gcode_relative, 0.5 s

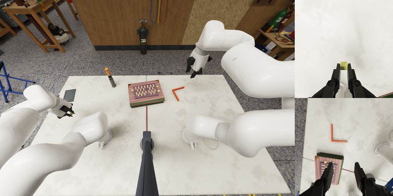R 400 -298 330, 0 1 -100, -94 -34 0, 50. L 197 549 141, 0 1 -100, 93 -36 0, 16. Camera -91 -1 794, 53 -1 -85, -1 -100 0

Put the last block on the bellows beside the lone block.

T1 G91 G1 X0.0 Y-0.1 Z0.0
T2 G91 G1 X46.9 Y-101.5 Z12.8 A0.0 B-0.5 C-35.7 S0.0
